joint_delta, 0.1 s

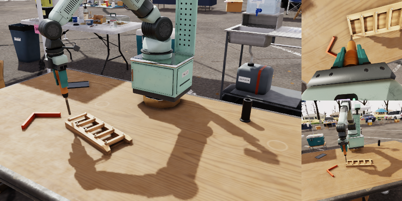R joints 21 40 -2 96 2 48 -8, 462 -220 205, -7 3 -100, 27 96 1, 34. Camera 1232 675 616, -78 -47 -40, -52 86 0

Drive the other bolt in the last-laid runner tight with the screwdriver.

R506480506538507432492466
